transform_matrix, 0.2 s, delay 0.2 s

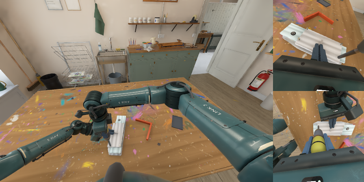R 400 89 954, 1 0 -100, 100 3 1, 34. L 477 80 818, 4 -83 -56, -100 -5 -1, 3. Base. Camera 113 -16 1402, 79 -14 -60, -18 -98 0
right matrix: -0.033 0.999 0.008 0.400 0.999 0.033 -0.001 0.089 -0.001 0.008 -1.000 0.954; gripper: 0.034
left matrix: 0.022 -0.999 0.043 0.477 -0.559 -0.048 -0.828 0.080 0.829 -0.006 -0.560 0.818; gripper: 0.003
base: 0.000 0.000 0.000

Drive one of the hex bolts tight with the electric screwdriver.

right matrix: -0.030 1.000 0.005 0.400 1.000 0.030 0.000 0.090 0.000 0.005 -1.000 0.950; gripper: 0.000
left matrix: 0.027 -0.999 0.037 0.475 -0.574 -0.046 -0.817 0.081 0.818 0.001 -0.575 0.809; gripper: 0.006
